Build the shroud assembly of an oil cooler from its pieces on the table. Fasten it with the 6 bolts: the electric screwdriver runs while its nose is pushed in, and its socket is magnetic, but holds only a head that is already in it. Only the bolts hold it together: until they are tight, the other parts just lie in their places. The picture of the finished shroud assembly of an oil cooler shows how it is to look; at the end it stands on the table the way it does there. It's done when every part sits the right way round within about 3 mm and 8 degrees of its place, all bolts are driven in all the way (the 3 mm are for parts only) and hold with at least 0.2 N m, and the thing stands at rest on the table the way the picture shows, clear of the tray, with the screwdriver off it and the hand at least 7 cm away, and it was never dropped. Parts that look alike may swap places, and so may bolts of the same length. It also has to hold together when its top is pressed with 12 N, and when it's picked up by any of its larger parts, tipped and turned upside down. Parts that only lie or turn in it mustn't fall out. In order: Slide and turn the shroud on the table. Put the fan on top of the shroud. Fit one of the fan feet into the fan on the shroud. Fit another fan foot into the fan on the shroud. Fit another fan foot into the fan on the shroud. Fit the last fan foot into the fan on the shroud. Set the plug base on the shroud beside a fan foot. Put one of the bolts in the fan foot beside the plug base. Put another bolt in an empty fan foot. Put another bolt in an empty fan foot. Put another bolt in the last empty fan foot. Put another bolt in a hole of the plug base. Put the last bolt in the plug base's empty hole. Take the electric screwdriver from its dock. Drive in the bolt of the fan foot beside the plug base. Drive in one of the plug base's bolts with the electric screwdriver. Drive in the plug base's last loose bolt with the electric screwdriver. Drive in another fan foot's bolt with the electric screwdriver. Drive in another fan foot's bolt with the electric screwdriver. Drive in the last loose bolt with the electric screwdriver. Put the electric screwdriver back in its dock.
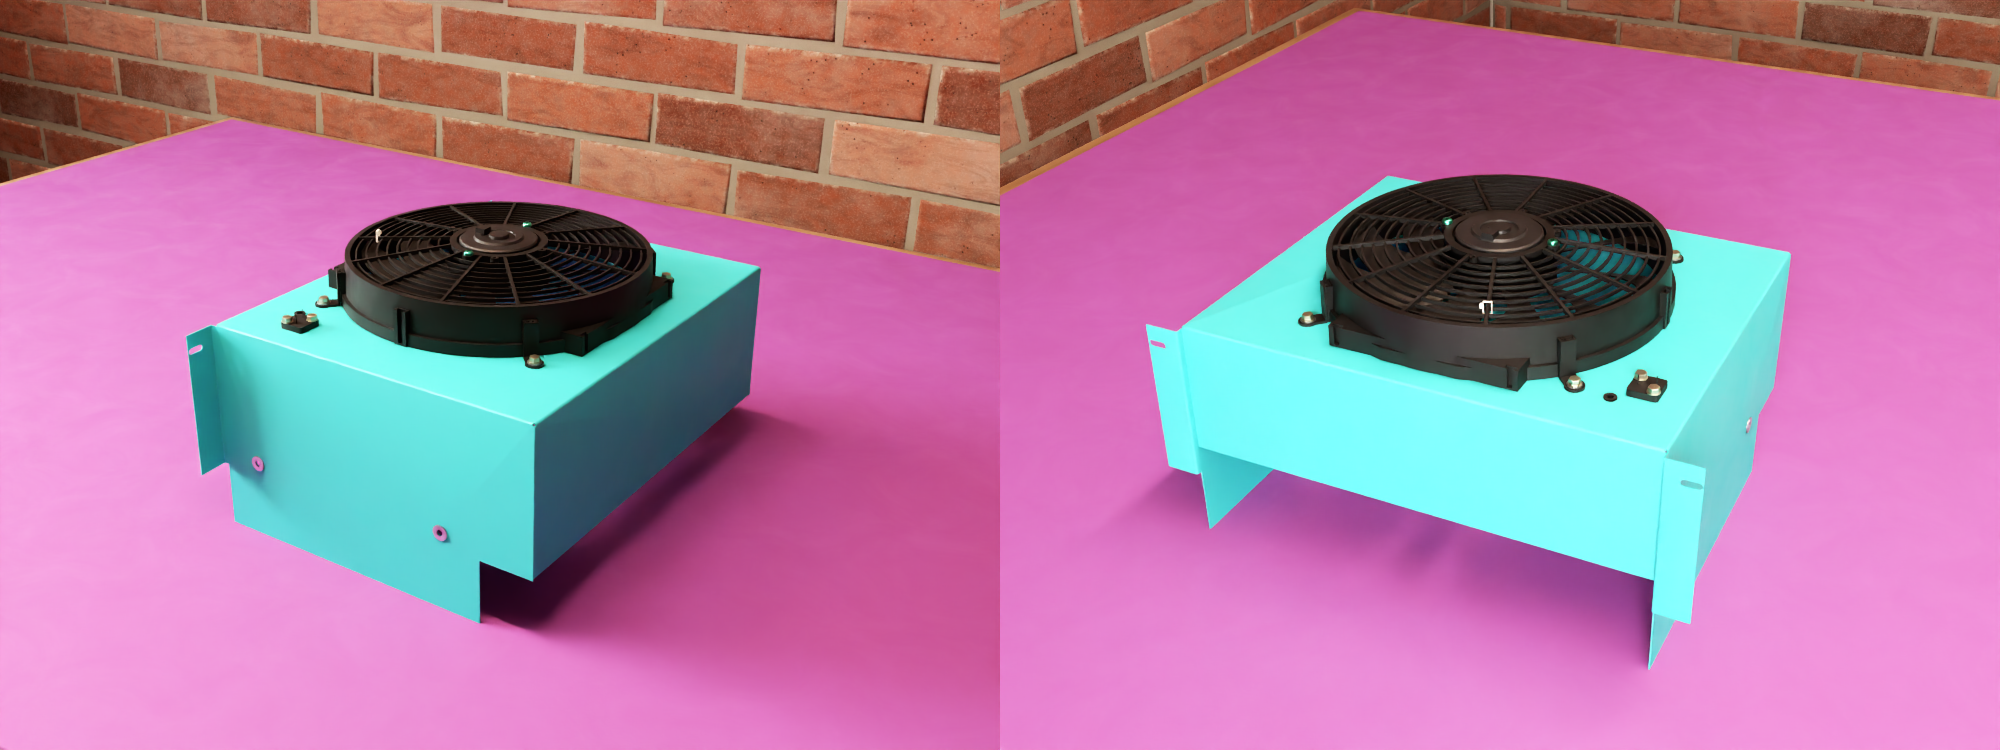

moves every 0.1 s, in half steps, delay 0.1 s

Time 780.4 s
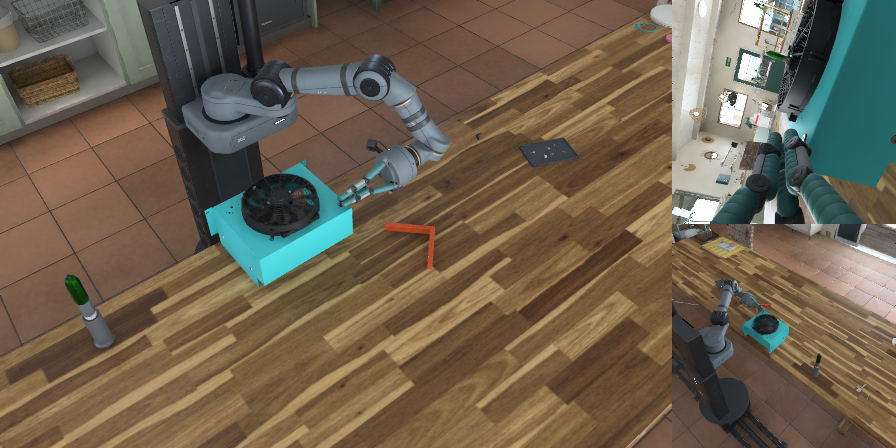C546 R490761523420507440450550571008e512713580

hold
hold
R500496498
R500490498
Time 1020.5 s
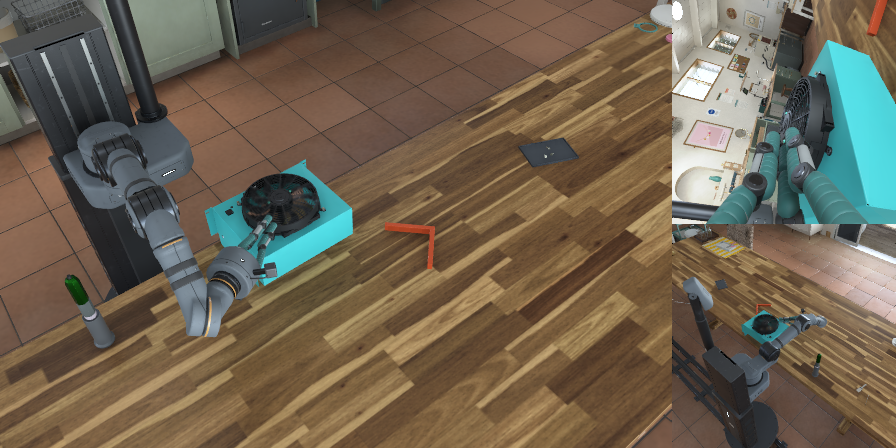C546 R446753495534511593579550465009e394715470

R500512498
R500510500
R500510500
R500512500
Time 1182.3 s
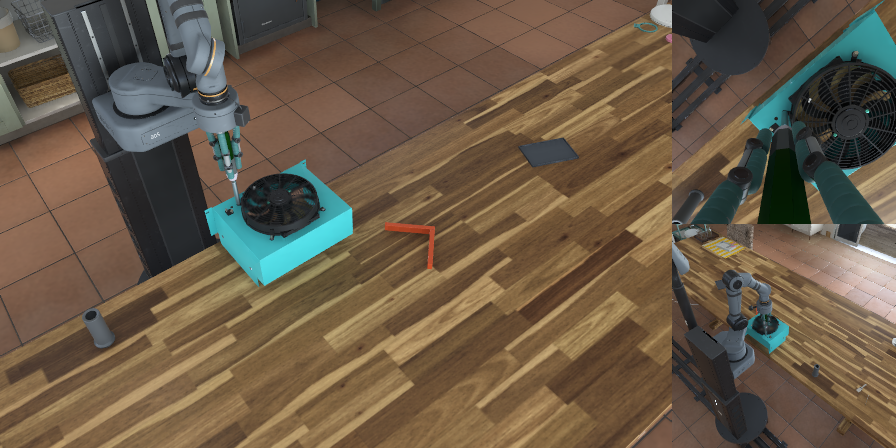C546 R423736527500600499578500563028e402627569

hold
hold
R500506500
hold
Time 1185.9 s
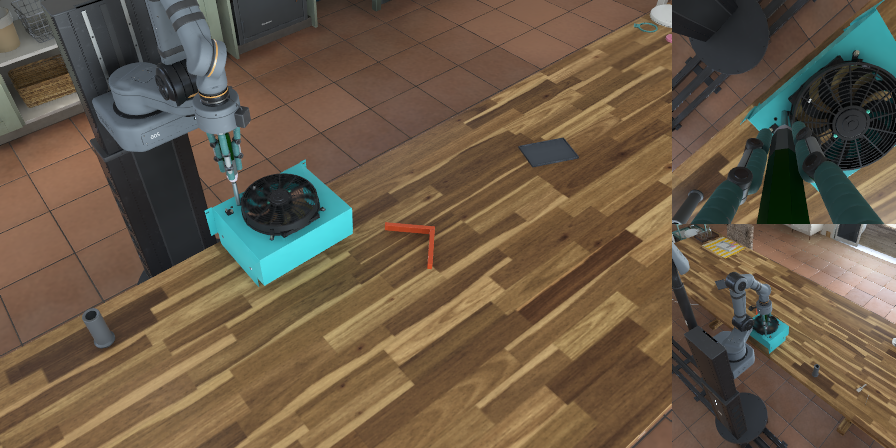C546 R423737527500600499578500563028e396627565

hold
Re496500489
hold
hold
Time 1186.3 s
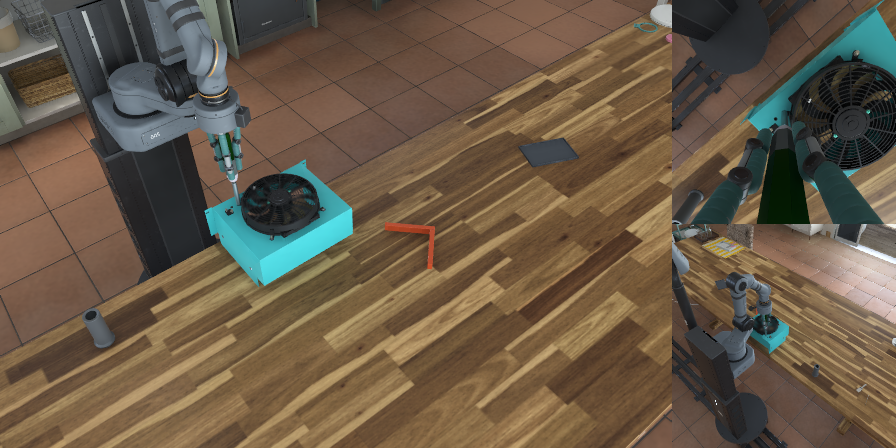C546 R423737527500600499578501563028e396627565

hold
hold
hold
hold
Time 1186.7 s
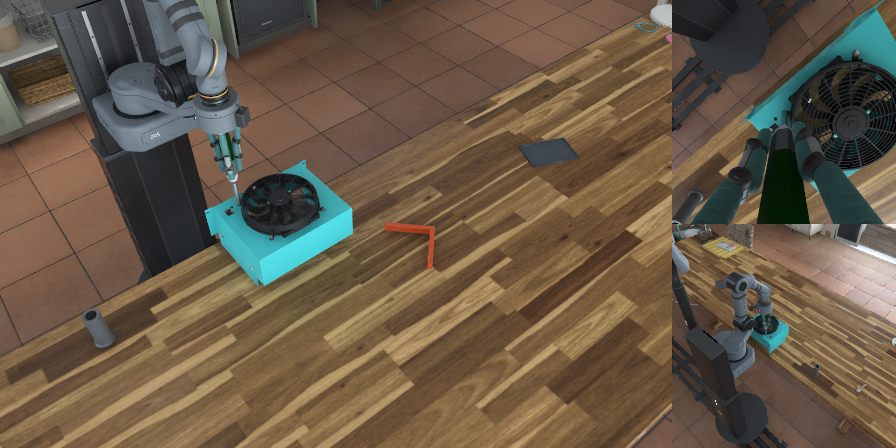C546 R423737527500600499578500563028e396627565

hold
hold
hold
hold
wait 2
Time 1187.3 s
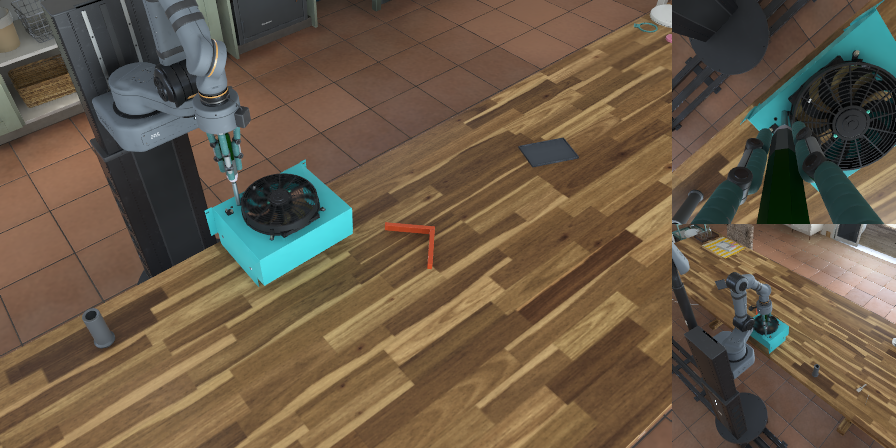C546 R423737527500600499578500563028e396627565

hold
hold
hold
hold
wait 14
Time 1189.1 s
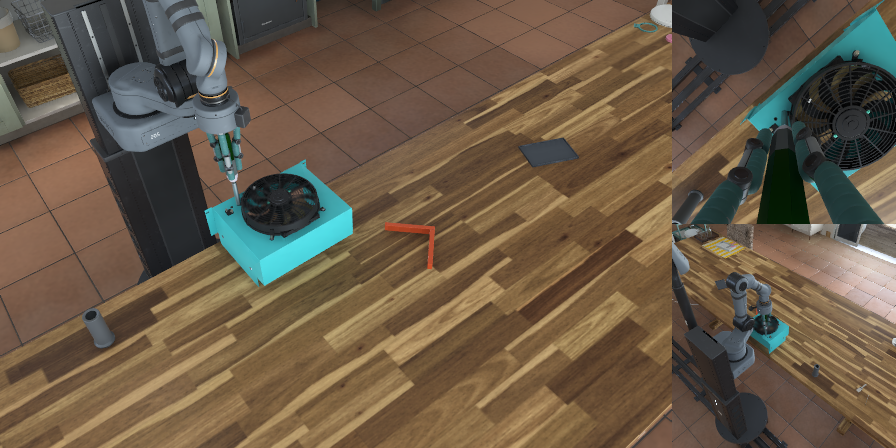C546 R423737527500600499578500563028e396627565

hold
hold
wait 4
R500502502
R500500502e506502503
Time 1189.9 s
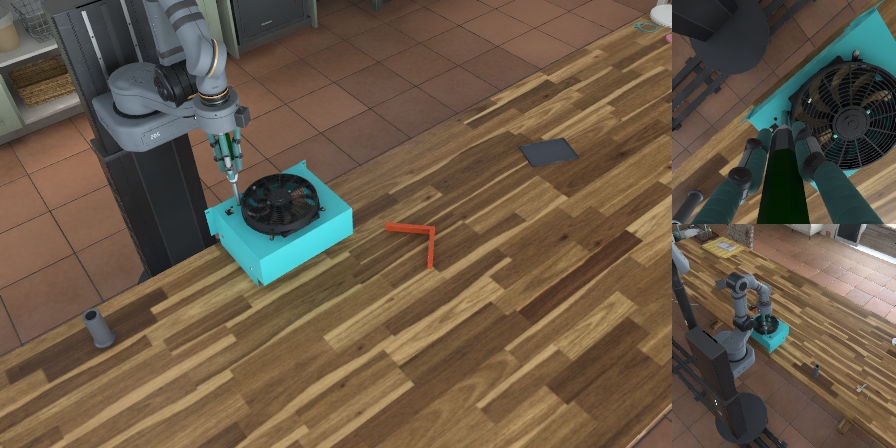C546 R423737527500600499578500563028e395627565

R498498502
R500492502
R500486502e504500511
R498470500502502500500
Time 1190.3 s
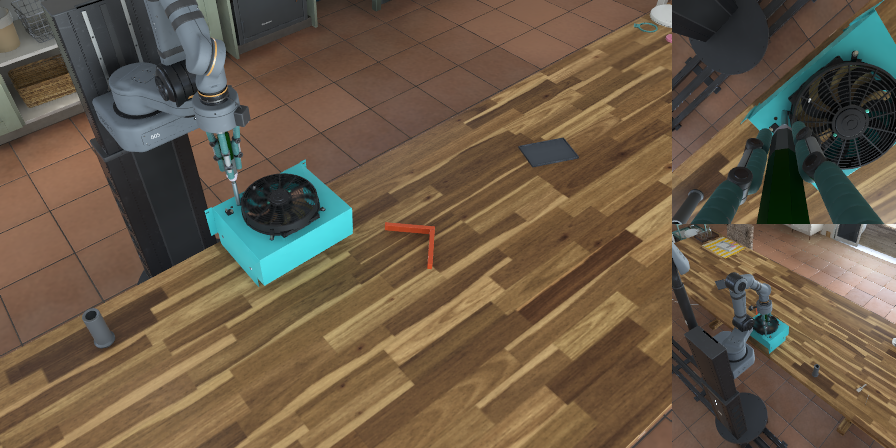C546 R423737527501600499578500563028e395627566

R491446492500508500500e497502530
R483436479500518500500
R472456463500536502500e506500503
R467486456502544502500
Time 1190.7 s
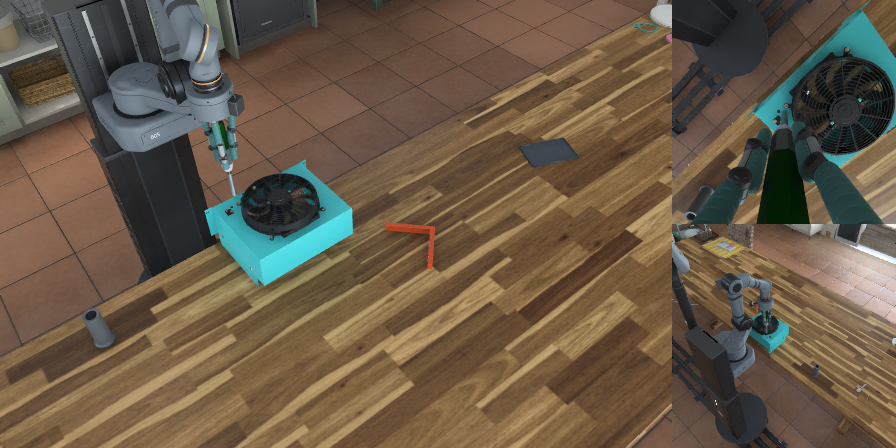C546 R421726525501600500582499557028e394627572

R477512468502530502500
R486526484
R495524495
R498514500498500500500
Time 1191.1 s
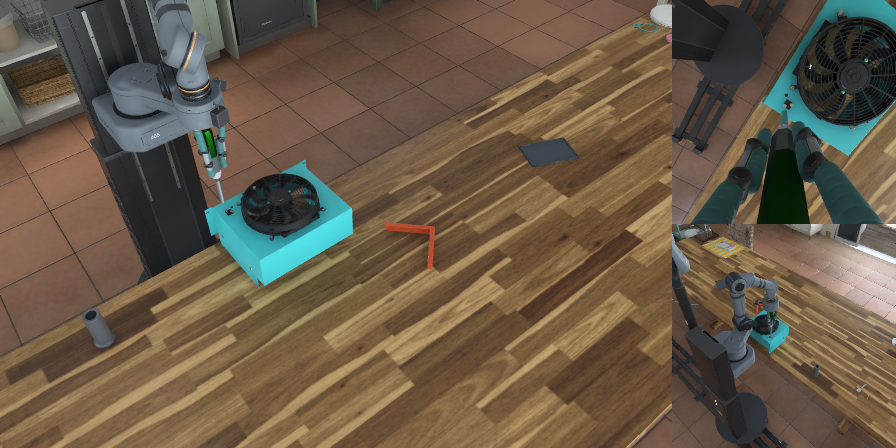C546 R416728518500600501593500538028e397627566

hold
hold
hold
hold
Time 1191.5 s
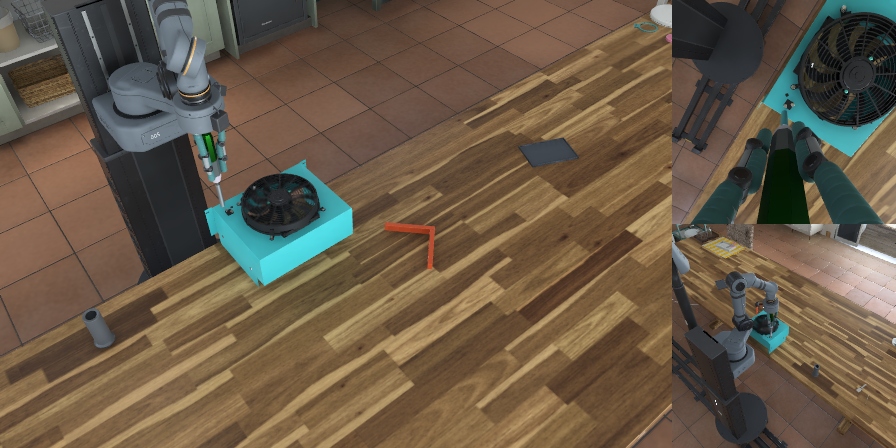C546 R416730518500600500593500538028e397627566

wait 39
R500500502500502500500
R502500502500508500500
R506500501500516500500
R510502502500528500500
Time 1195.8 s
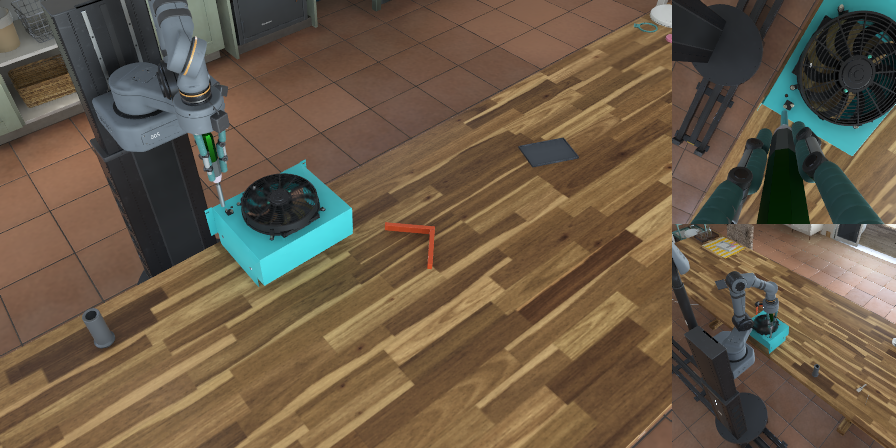C546 R416730519500600500594500534028e397627566

R512504504500538500500
R511506506498546500500
R512506504498548500500
R512506504498548500500
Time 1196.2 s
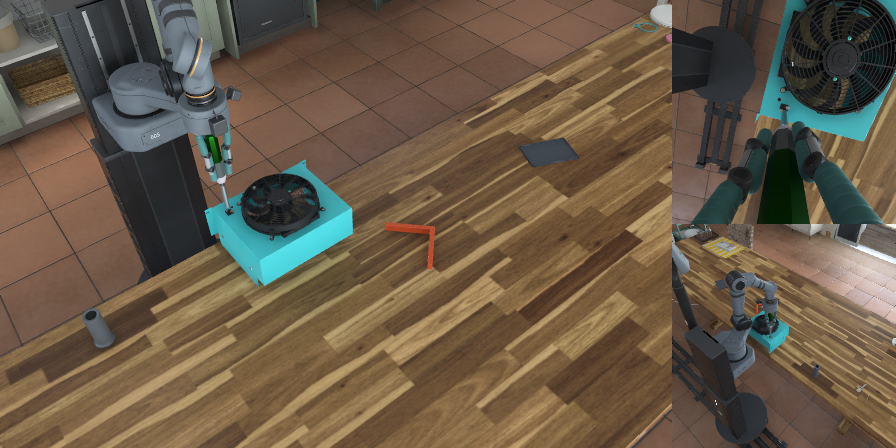C546 R419731519500600500600500504028e399627566

R508508501500536500500
R504510501
R502506500500502500500
R502504500
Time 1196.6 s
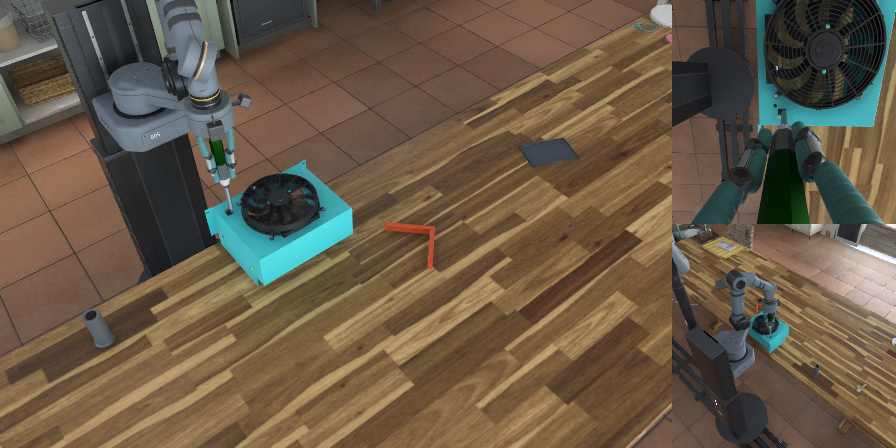C546 R420733520500600500599500483028e401627565

hold
hold
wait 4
R498500500
hold
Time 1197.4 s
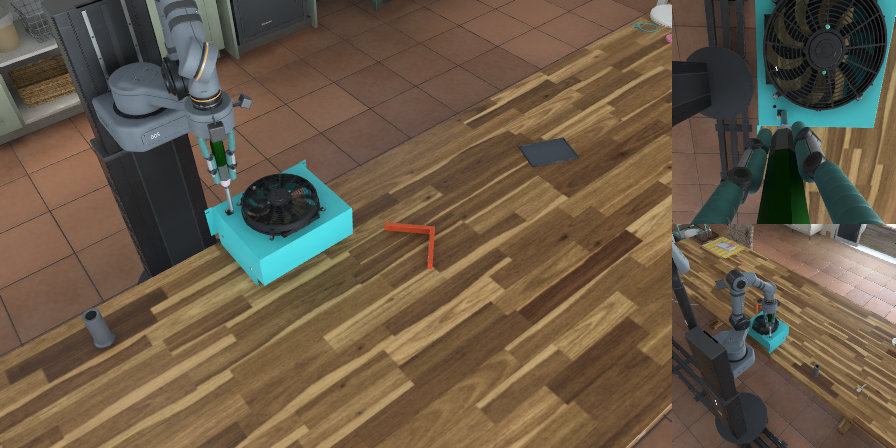C546 R421734520500600500599500484028e401627565

R498500502
R500502502
hold
R500498500
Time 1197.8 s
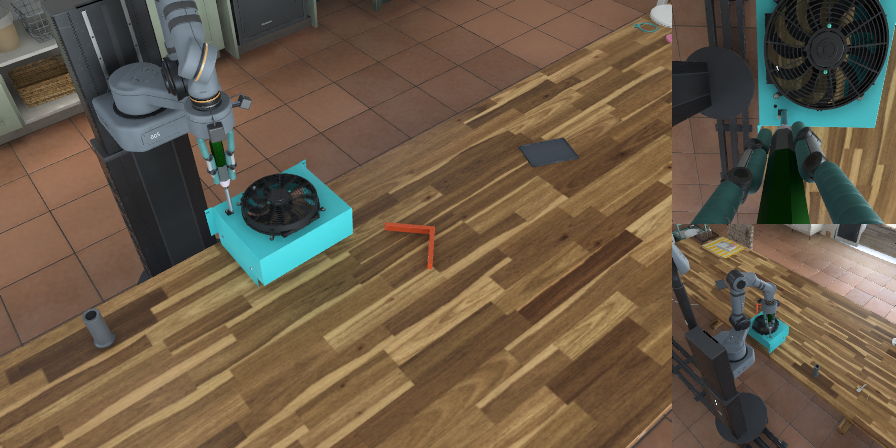C546 R420734520500600500599500484028e401627564

hold
hold
hold
hold
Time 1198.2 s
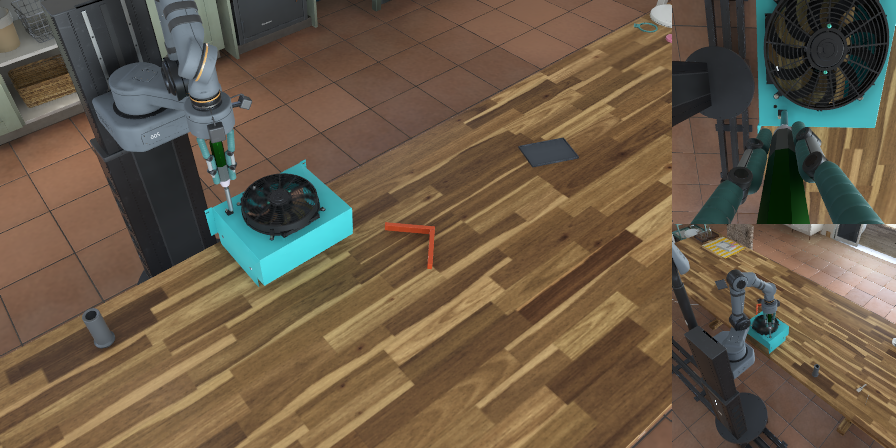C546 R420734520500600500599500484028e401627564

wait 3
R500500498
hold
R502502500
R502502500
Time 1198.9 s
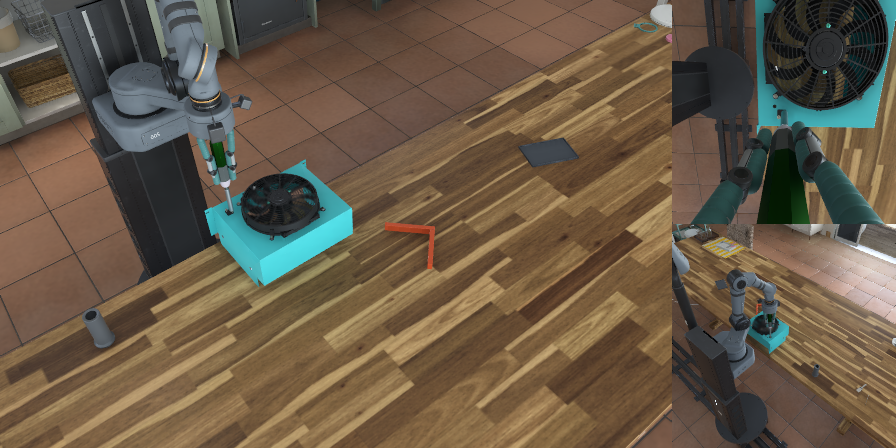C546 R420735519500600500599500484028e401627564

hold
R500500498
R498500498
R496500497
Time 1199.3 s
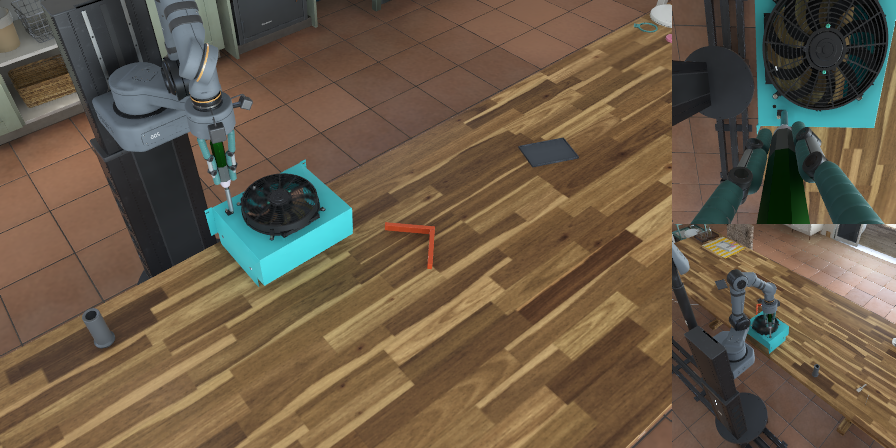C546 R421735519499600500599500484028e402627564

hold
R500498498
R502500498
R504500501
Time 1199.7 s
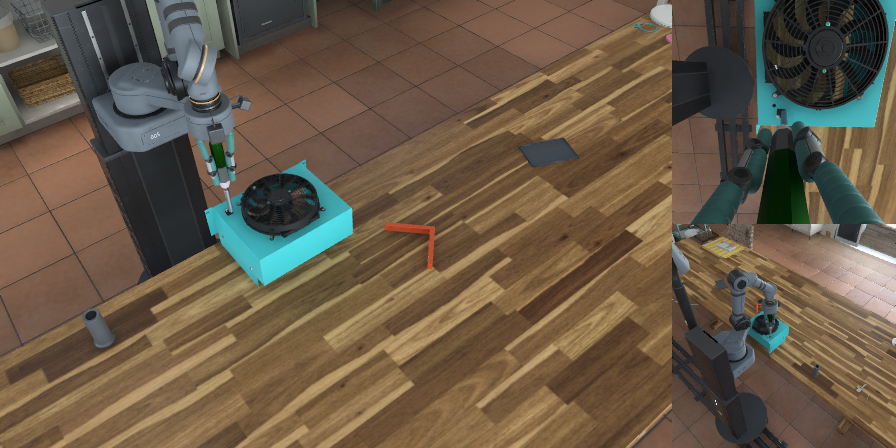C546 R420735519500600500599500484028e402627563

R504500501
R502500500500494500500
R500500498500480500500
R498502498500468498500
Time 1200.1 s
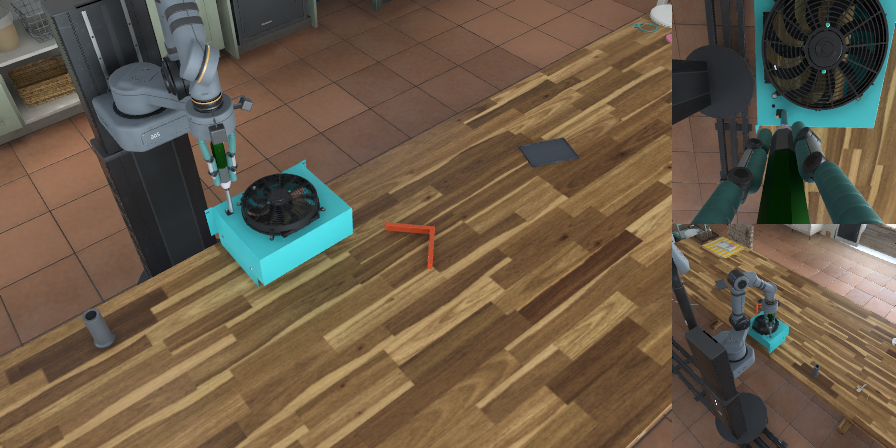C546 R421735519499600500599501485028e402627563

R498500498500464498500
R498500498498464500500
R500500498498462502500
R502500498498462500500
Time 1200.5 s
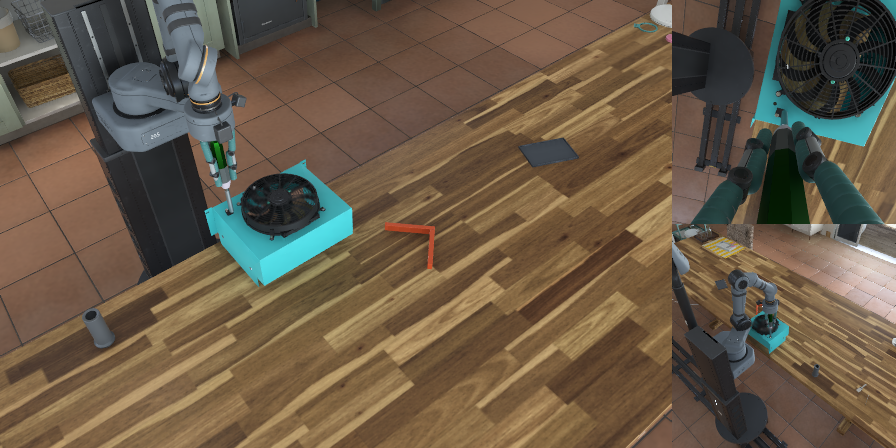C546 R421735519500600500599500511028e401627562

R502500498500464500500
R502500498500464500500
R502500498498464500500
R500502498498464498500
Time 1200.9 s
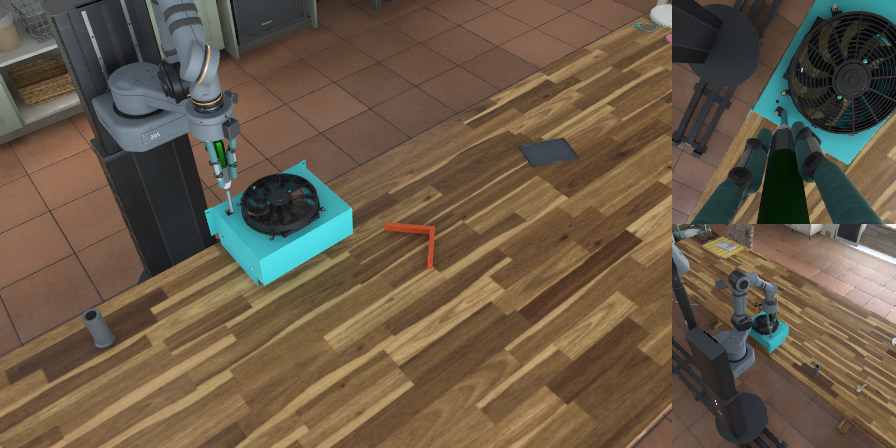C546 R421735519499600500592501539028e400627561

R498500498498464498500
R500500498498464500500
R500500498498464500500
R500500498498464500500
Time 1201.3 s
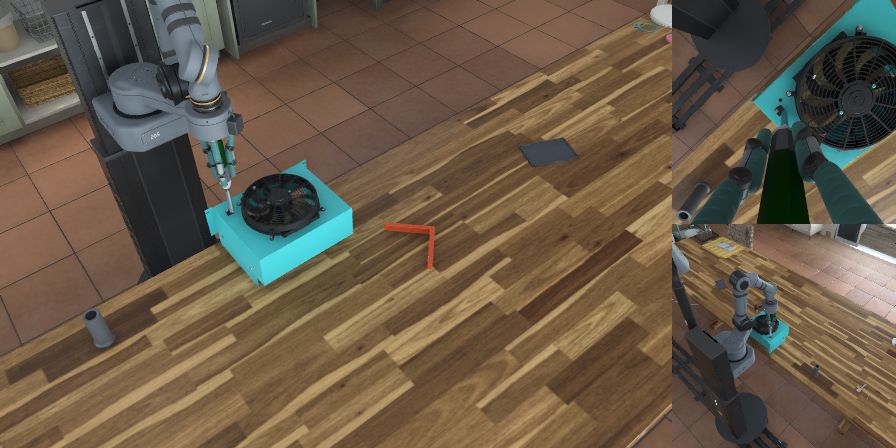C546 R421735519500600500578500563028e399627561

R500500498500466500500
R500500498500472500500
R500500502498486500500
R499500504498496500500
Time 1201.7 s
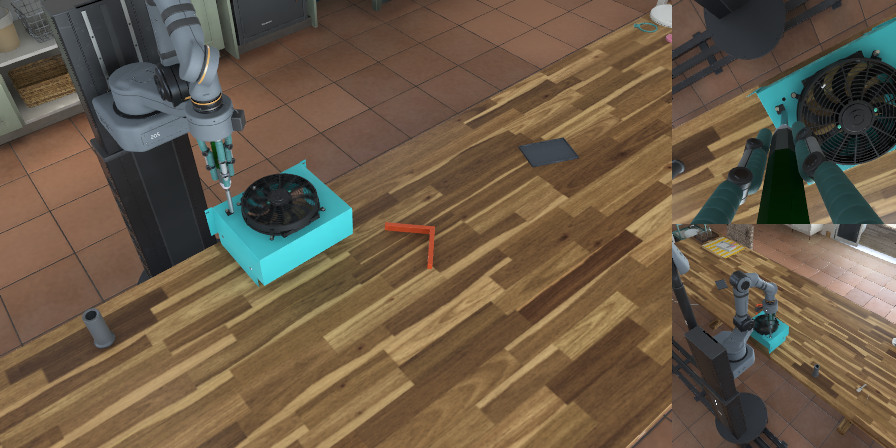C546 R421735519499600500560500580028e398627560

R499500504
hold
R498500502
hold
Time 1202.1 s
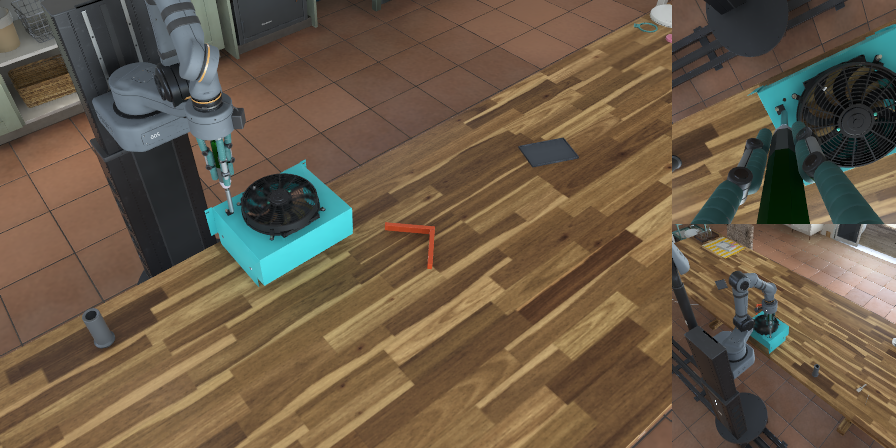C546 R421735519499600499558501581028e398627561

R500500502
hold
R500500500
hold
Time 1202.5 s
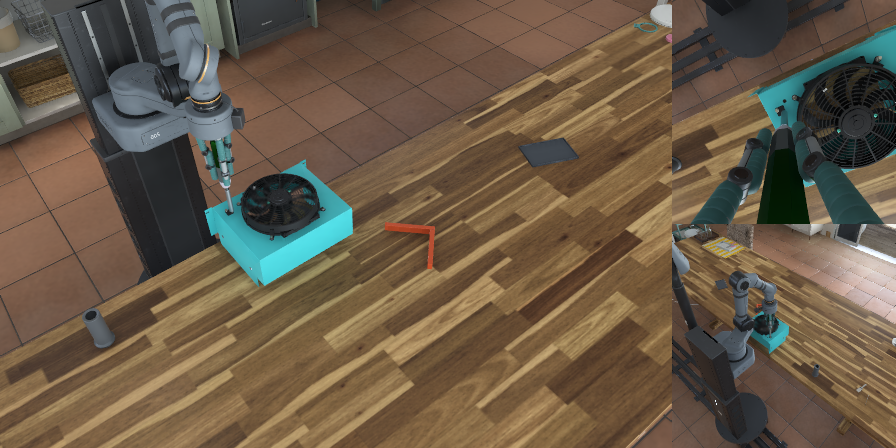C546 R420735520499600500558501581028e398627561

hold
hold
hold
hold
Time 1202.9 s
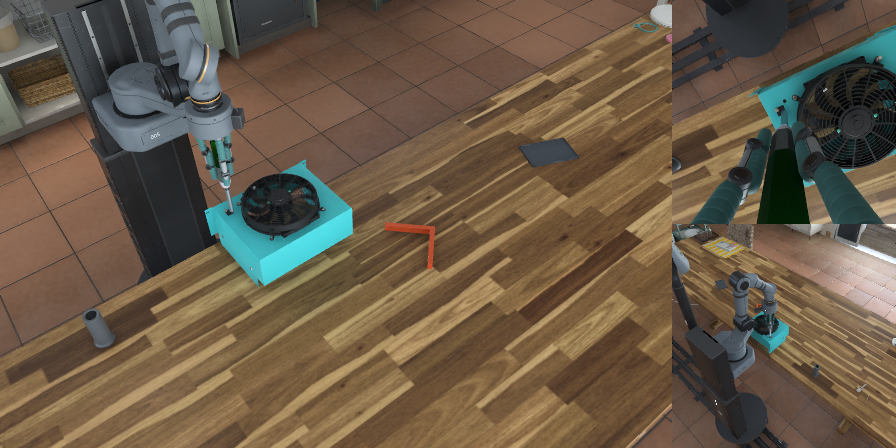C546 R420735520500600500558501581028e397627561

hold
R500502498
R500504498
hold
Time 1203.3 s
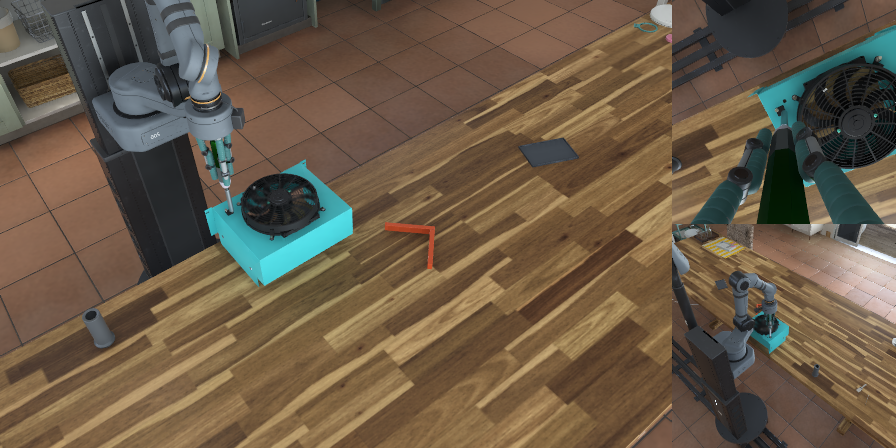C546 R420735519500600500558501581028e398627561

R500504498
R500504500
R500506500
hold
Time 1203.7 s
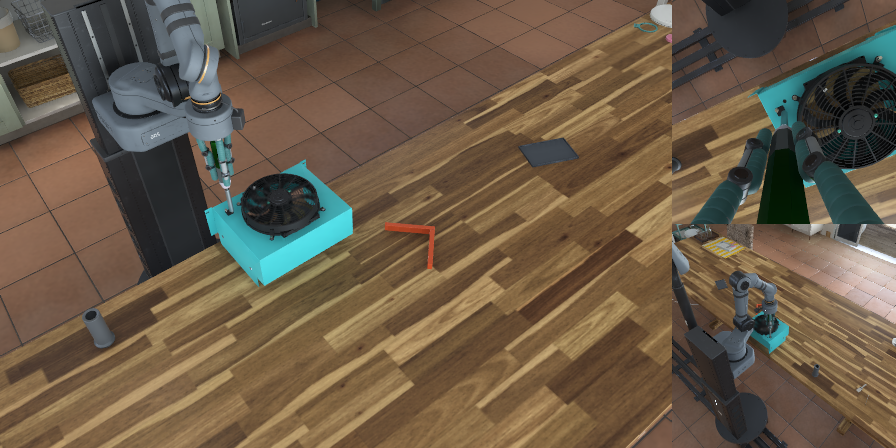C546 R420735519500600500558501581028e398627561

R500504498
hold
hold
hold
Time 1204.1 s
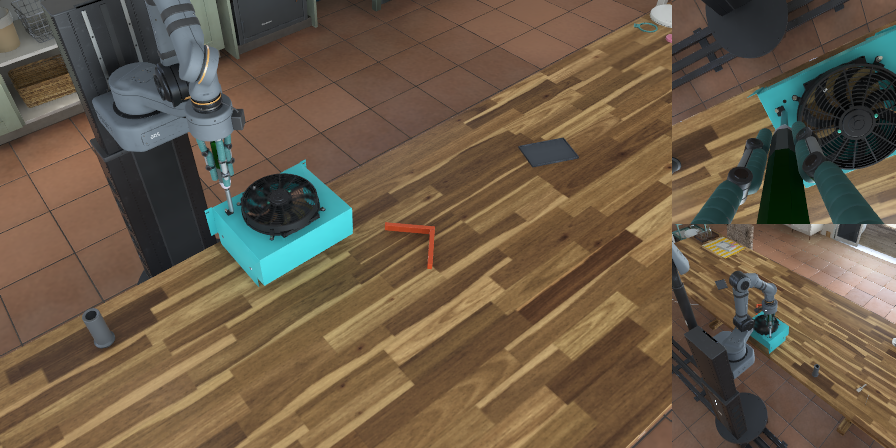C546 R420736519500600500558500581028e398627561

R500506498
hold
hold
hold
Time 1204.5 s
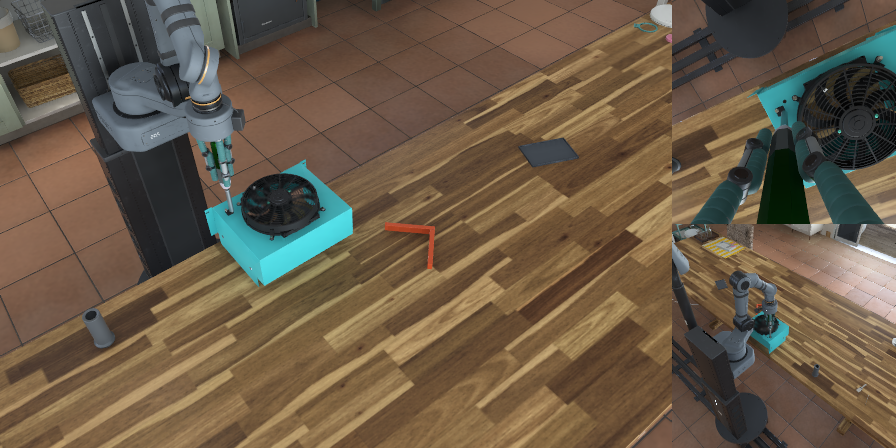C546 R420736519499600500558500581028e398627561

hold
hold
hold
R500506500
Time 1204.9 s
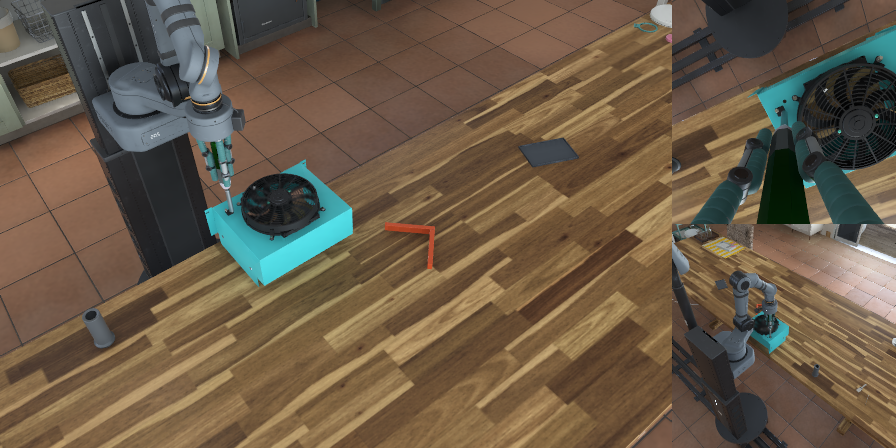C546 R420736519499600500558500581028e398627561

hold
hold
hold
hold
